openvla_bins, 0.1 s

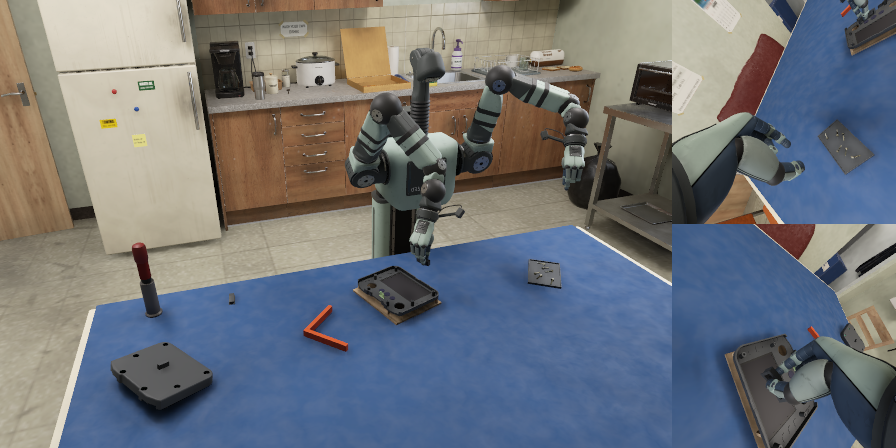R 257 105 1432, 10 86 50, -52 47 -71, 2, tips 14 28 104, 14 48 106, 6 38 53, -8 37 47. L 702 -121 1502, 3 89 45, 25 -44 86, 13, tips 13 -21 104, 13 -58 105, 6 -37 62, -8 -34 55. Base. Camera 1615, -3 -90 -44

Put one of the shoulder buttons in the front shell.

117 130 129 128 140 135 1 128 128 128 128 128 128 128 128 128 128 128 128 128 128 128 128 128 128 43 128 128 128 128 128 128 128 128 128 128 128 128 128 128 128
